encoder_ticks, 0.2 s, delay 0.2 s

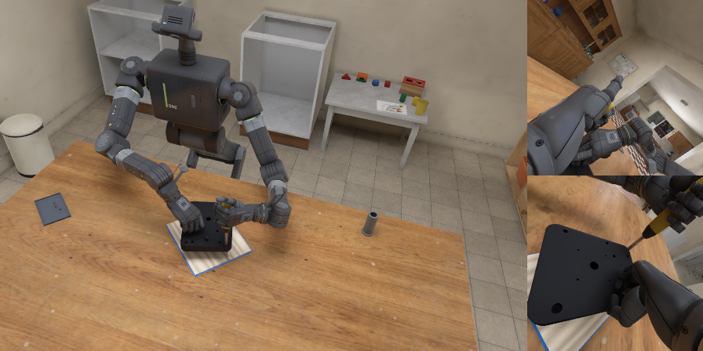R joints 63 -5 -67 71 59 -64 -11, 466 195 77, 0 1 -100, 25 97 1, 3, tips 17 34 106, 18 61 107, 6 44 74, -10 40 66, -21 39 59. L joints 24 33 11 81 125 -77 14, 484 284 264, -20 -97 15, -97 18 -14, 0, tips 68 -94 79, 22 -40 74, 5 -35 67, -11 -32 66, -29 -44 74. Torso joints 264. Base. Camera 1317 625 1126, -75 -17 -65, -27 96 7
2769,1994,1291,2851,2722,1318,1917,3,17,34,106,18,61,107,6,44,74,-10,40,66,-21,39,59,2322,2420,2175,2967,3469,1174,2211,0,68,-94,79,22,-40,74,5,-35,67,-11,-32,66,-29,-44,74,264,0,0,2048

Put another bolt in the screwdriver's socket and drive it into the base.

2770,1994,1292,2851,2721,1317,1917,4,17,33,107,17,61,108,6,44,74,-10,40,65,-21,39,59,2322,2420,2176,2967,3467,1176,2209,1,64,-96,80,22,-40,71,5,-36,64,-12,-33,63,-29,-44,72,264,0,0,2048
